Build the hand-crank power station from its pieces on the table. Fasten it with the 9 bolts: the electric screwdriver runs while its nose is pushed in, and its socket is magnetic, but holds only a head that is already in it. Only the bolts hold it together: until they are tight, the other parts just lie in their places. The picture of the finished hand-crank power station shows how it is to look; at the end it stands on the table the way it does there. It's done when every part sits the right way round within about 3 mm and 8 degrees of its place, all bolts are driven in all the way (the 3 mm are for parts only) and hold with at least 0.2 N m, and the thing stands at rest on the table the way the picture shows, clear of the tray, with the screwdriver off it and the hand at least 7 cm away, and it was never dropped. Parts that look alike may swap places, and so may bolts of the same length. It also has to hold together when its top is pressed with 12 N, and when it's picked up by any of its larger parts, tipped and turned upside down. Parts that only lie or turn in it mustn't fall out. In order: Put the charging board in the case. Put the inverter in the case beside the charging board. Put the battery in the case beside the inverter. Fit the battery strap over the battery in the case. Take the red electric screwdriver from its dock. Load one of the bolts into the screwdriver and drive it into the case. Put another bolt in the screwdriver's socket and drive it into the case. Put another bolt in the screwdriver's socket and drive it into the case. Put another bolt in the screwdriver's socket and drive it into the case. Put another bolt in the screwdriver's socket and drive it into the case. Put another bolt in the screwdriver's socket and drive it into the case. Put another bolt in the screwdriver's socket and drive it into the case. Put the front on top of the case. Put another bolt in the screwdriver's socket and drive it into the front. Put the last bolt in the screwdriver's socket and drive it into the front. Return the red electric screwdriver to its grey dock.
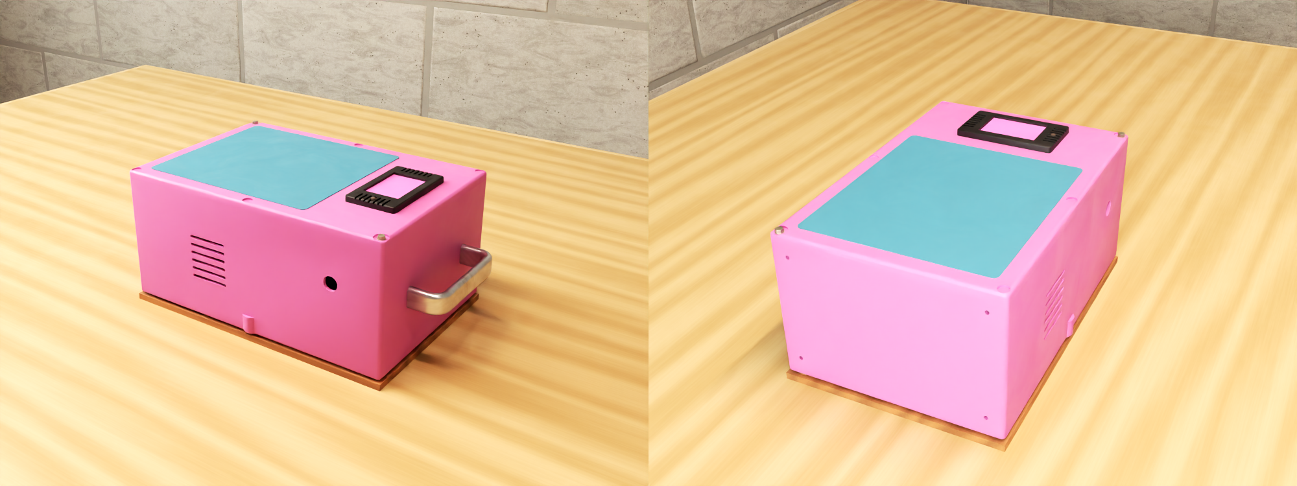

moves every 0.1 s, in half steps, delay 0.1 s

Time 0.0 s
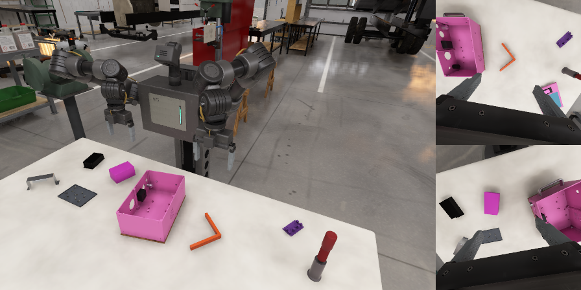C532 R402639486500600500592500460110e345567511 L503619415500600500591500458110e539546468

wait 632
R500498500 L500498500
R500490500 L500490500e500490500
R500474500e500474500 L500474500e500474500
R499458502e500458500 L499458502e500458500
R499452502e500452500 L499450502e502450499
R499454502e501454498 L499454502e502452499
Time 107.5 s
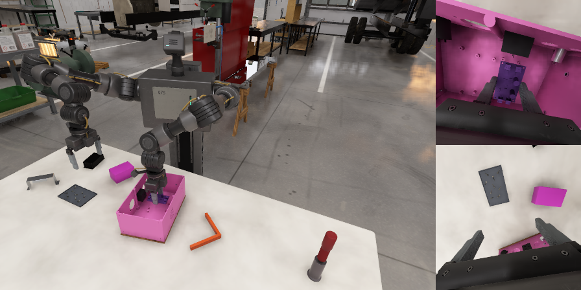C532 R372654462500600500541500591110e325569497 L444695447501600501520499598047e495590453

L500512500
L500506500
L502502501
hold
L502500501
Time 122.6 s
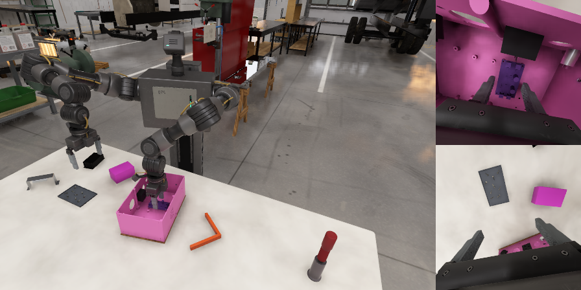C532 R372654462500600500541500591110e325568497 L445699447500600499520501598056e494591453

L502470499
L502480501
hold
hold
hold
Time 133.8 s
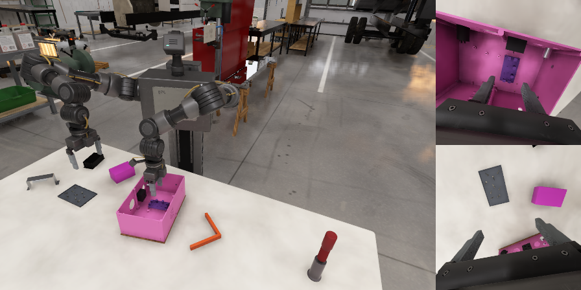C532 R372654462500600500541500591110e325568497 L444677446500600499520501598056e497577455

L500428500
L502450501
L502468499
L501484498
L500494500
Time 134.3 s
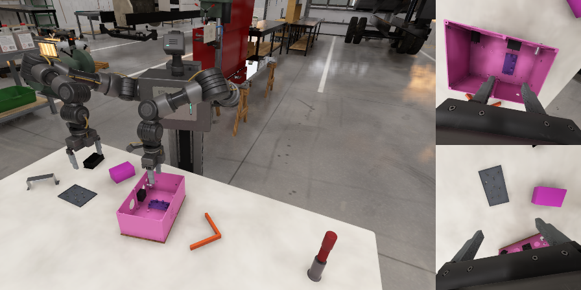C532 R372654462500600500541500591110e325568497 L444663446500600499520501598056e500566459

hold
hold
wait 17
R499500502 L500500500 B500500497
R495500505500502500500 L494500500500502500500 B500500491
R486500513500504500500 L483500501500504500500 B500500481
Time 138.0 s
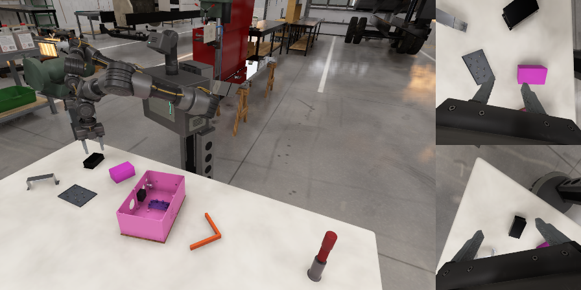C532 R323654558500600500595500532110e312573616 L361662494499600499585501552056e415567469

R502498486 L507498490500498500500 B500500432
R499498481500496500500 L508500486500496500500 B500500438
R498498477499494502500 L511500482500494500500 B500500446
R497500472499494502500 L513500477500494500500 B500500452
R496500470500494500500 L511500474500494500500 B500500460
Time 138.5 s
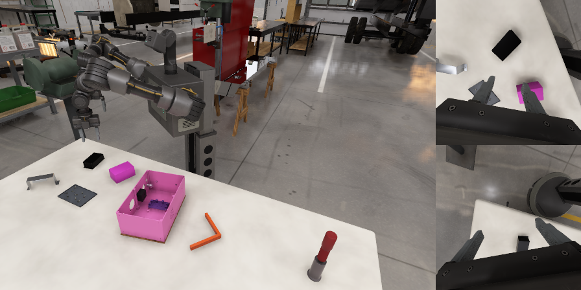C532 R325654588500600500599500510110e327572647 L348662517499600499595501532056e393567480

R495500465500494500500 L512500472500494500500 B500500469
R494498463500492500500e490486462 L512500470500492500500 B500500477
R492498460500492500500 L514500466500492500500 B500500487
R492498460500492500500 L514500464500492500500
R494500461500492500500 L514500466500492500500
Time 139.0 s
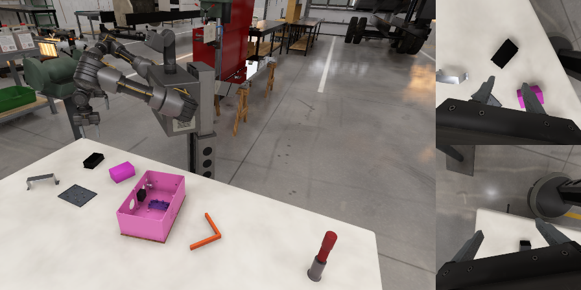C532 R326654594500600500600500506110e334569652 L346662522499600499596501527056e386566480

R496500470500494500500 L511500476500494500500
R496500484500496500500 L506500487500496500500
R499500496 L504498495
hold
L500500500
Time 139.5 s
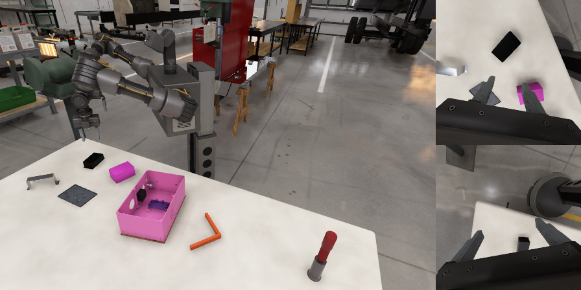C532 R325654588500600501599500510110e332568646 L348662517499600499595501532056e387566475

hold
hold
hold
hold
hold
hold
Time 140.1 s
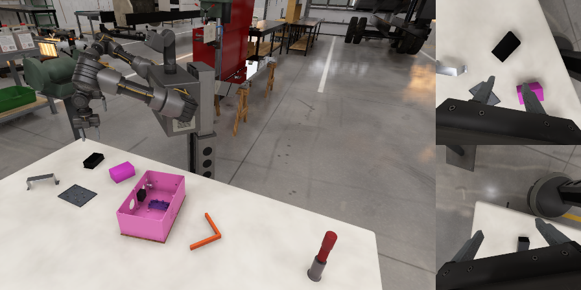C532 R325654588500600501599500510110e332568646 L348662517499600499595501532056e387566475

hold
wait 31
L500502500500494500516
L500506500500486500500
L497512503500468500500
L492522506502444501500
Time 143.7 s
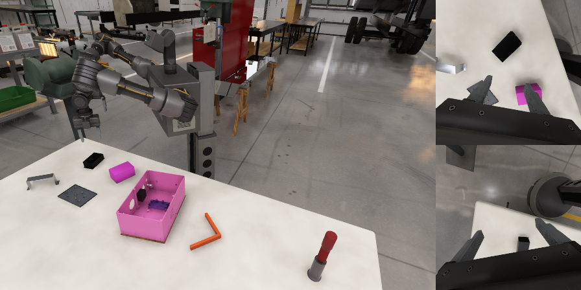C532 R325654588500600501599500510110e332568646 L348663517499600499592501539072e387566475

L487530509502424501500
L487538511502412501500
L482540512502404501500
L482542512502398501500
L483540510500398500500
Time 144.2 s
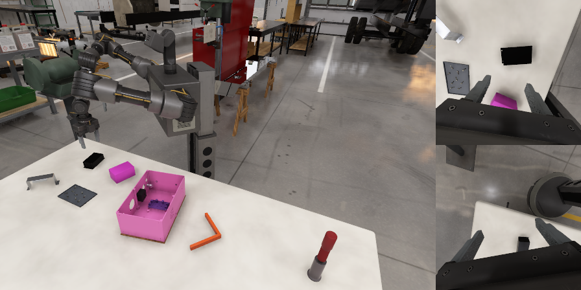C532 R325654588500600501599500510110e332568646 L344672519500600500541500591072e383577476

L483540510500400500500
L485540510502402501500
L484542514502396501500e489536518
L486540515500396500500
L487536515500402500500e490536520
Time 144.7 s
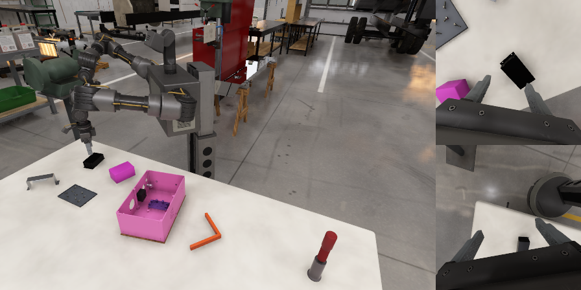C532 R325654587500600501599500510110e332568646 L340683522500600500451500587072e378591479

L488536513500406500500e493532519
L487534509500410500500e495526519
L490530506500428500500
L492522506500450500500
L495514503499472502500
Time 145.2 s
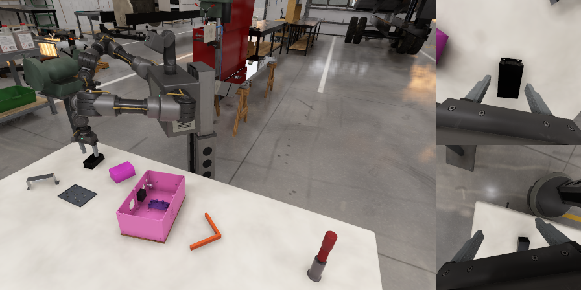C532 R325655588500600501599500510110e332569646 L338692525501600501405500530072e377599484

L499510502499488502500
hold
L500502500
hold
hold
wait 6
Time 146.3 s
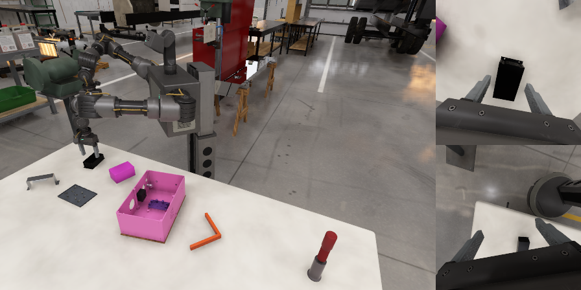C532 R325654588500600501599500510110e332569646 L337693525500600500402500522072e376602485

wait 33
L502502501
L500506500
L501512498
L501518498
L501524498
L500528500
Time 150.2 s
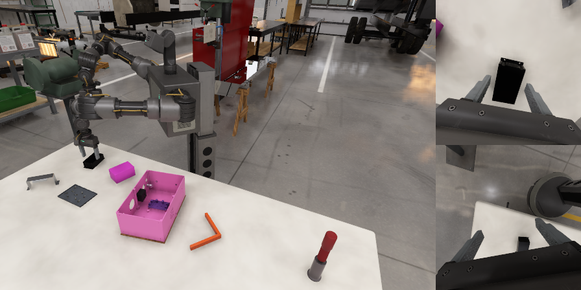C532 R325654588500600501599500510110e332569646 L337697525500600500402500522072e376604485

L499528502
L500526500
L499520498
L499514498
L500510500
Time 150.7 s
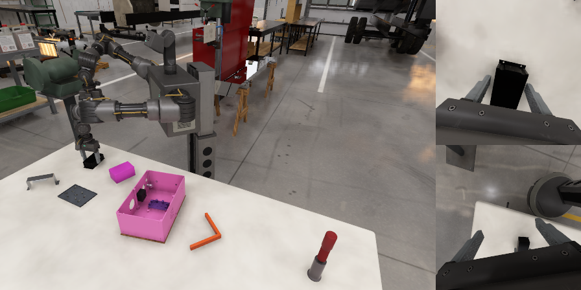C532 R325654588500600501599500510110e332569646 L337703525500600500402500522072e376608486

L502510501
hold
L500502500
L498500499500500500473
hold
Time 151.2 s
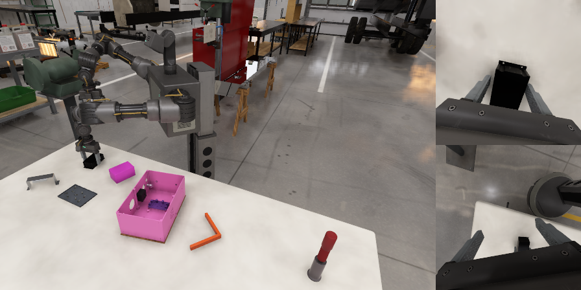C532 R325654588500600501599500510110e332569646 L337705525500600500402500522072e376610486

hold
hold
hold
hold
hold
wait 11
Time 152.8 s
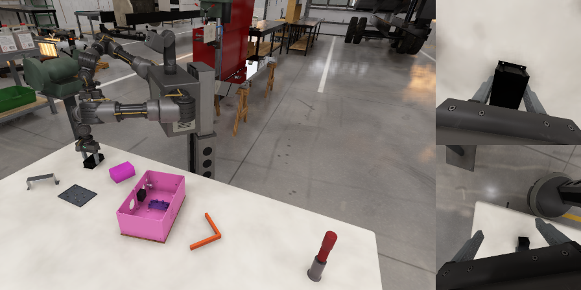C532 R325654588500600501599500510110e332569646 L337705525500600500402500522057e376610486

hold
hold
hold
hold
hold
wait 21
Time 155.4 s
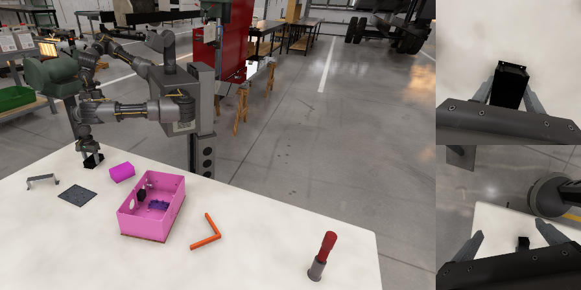C532 R325654588500600501599500510110e332569646 L337705525500600500402500522057e376610486

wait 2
L502496501
L501490502
L499480502
L500464500
L502446501
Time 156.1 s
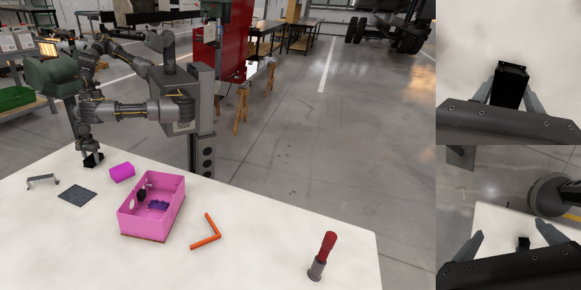C532 R325655587500600501599500510110e332569646 L337703525500600500402500522057e376609486

L501428498
L498422499e504444495
L500430500
L502446501e504450501
L502460501
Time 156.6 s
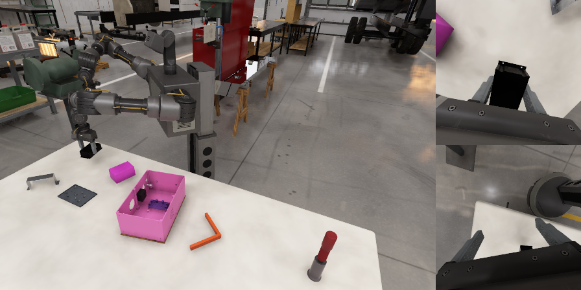C532 R325655588500600501599500510110e332569646 L337686525500600500402500522057e377598484

L502476501e503472505
L500488500
L500494500
hold
hold
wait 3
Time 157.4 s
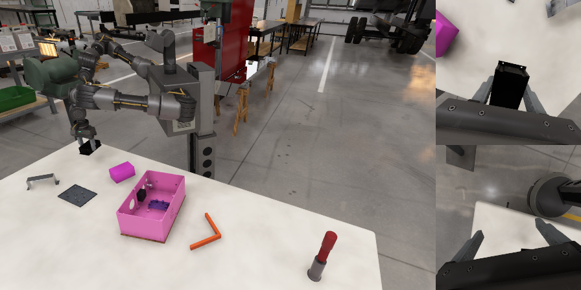C532 R325655588500600501599500510110e332568646 L337682525500600500402500522057e377592485

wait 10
R501500498 B500500503
R499500489500498500500 L505496491500496500500 B500500515
R497498468500494500500 L510496472500492500500 B500500532
R497498445500488500500 L518496449502488501500 B500500547
R498498433502486501500 L525496441502488501500 B500500557
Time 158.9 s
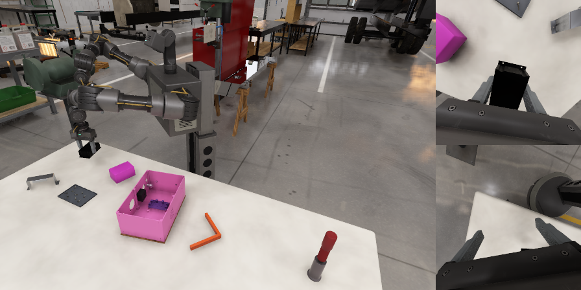C532 R323655575500600500598500520110e327568637 L341682514500600499401500512057e382592479

R502498440502488501500 L527496449502490501500 B500500564
R505498460500492500500 L523496469500492500500 B500500565
R505498483 L514494487 B500500560
R500498506498500501500 L499494504 B500500551
R495500526498504501500 L484496520500504500500e488494522 B500500538
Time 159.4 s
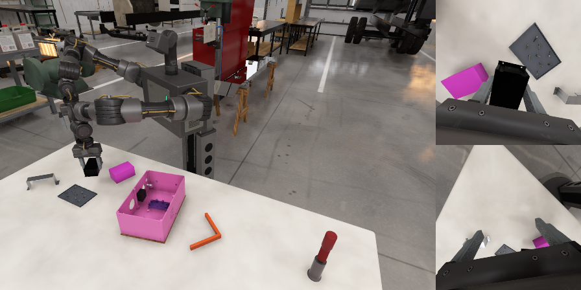C532 R327654533500600501587499549110e315567593 L363682480500600500402500481057e410592453

R490500545500510500500 L472496534500510500500 B500500522
R485500560500512500500e493500556 L463494544500512500500
R485500562498512499500 L462494546500512500500
R490500549498510499500 L473496538500510500500
R497498526500506500500 L486498521500506500500
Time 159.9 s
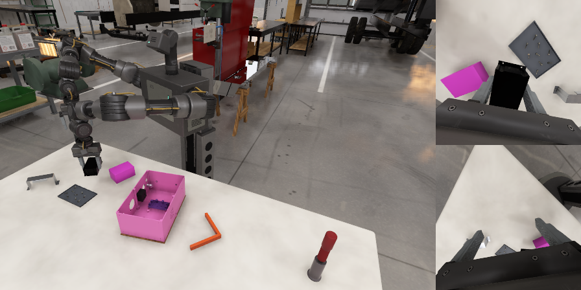C532 R326655538500600500589500546110e312568593 L360682484500600500401500484057e412591459

R500498508 L495498505
hold
hold
hold
hold
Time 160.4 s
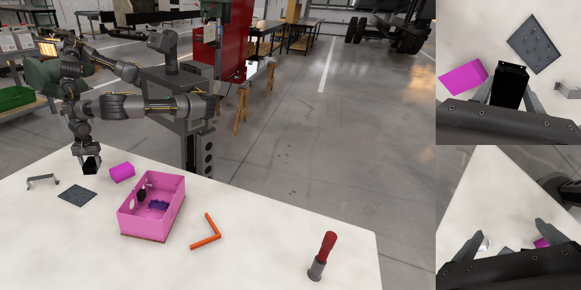C532 R325655540500600500590500545110e311569597 L358682485500600500401500486057e410592462

R502498499
R502498499
hold
R499500502
hold
